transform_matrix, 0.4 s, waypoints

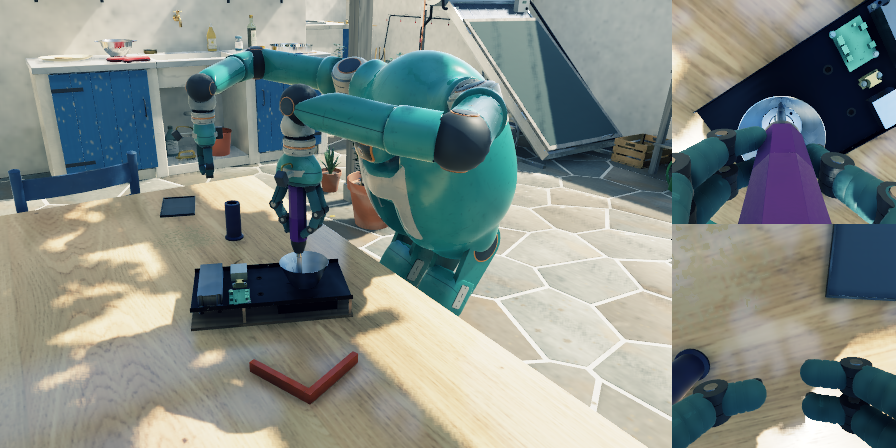R 466 -332 132, 0 0 -100, -21 -98 0, 20, tips 0 -19 129, 12 18 131, -12 18 131. L 458 181 174, 4 1 -100, 56 -83 1, 22, tips 0 20 145, 12 -19 145, -12 -19 145. Base. Camera 892 1031 590, -48 -78 -39, -86 52 1
right matrix: 0.977 -0.212 -0.003 0.466 -0.212 -0.977 -0.004 -0.332 -0.002 0.004 -1.000 0.132; gripper: 0.020; thumb: 0.000 -0.019 0.129; index: 0.012 0.018 0.131; middle: -0.012 0.018 0.131
left matrix: 0.825 0.564 0.038 0.458 0.564 -0.826 0.012 0.181 0.038 0.011 -0.999 0.174; gripper: 0.022; thumb: 0.000 0.020 0.145; index: 0.012 -0.019 0.145; middle: -0.012 -0.019 0.145
base: 0.000 0.000 0.000

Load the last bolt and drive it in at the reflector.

right matrix: 0.977 -0.211 -0.006 0.465 -0.211 -0.977 0.002 -0.331 -0.007 -0.001 -1.000 0.132; thumb: 0.000 -0.019 0.130
left matrix: 0.826 0.563 0.034 0.458 0.563 -0.826 0.014 0.181 0.035 0.008 -0.999 0.171; gripper: 0.007; thumb: 0.000 0.004 0.139; index: 0.012 -0.007 0.141; middle: -0.012 -0.007 0.141
